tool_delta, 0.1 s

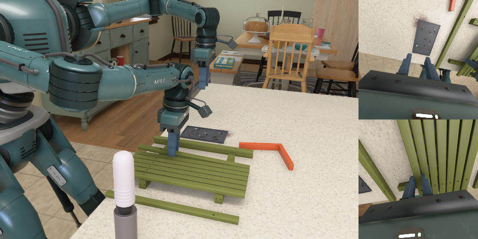R -6 402 800, -4 100 2, -29 1 -96, 17. L 87 281 1044, 0 100 0, -29 0 -96, 34. Base. Camera 452, 1 36 93, 100 -2 0

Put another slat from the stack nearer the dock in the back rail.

R500498501500498500483 L500500500500500500500 B500500500
